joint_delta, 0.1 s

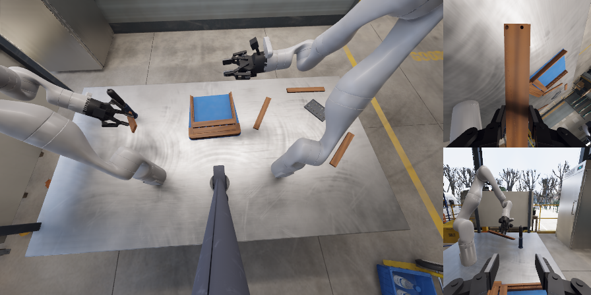R joints -19 29 -17 120 -79 80 147, 419 -62 355, 0 99 -11, 100 0 0, 57. L joints -61 29 -14 111 -21 77 12, 304 427 194, -3 -70 -71, 73 -50 46, 34. Camera -104 -3 800, 36 -2 -93, -6 -100 0

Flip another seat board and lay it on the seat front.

R481531490503481543532500 L529495483528441510434489
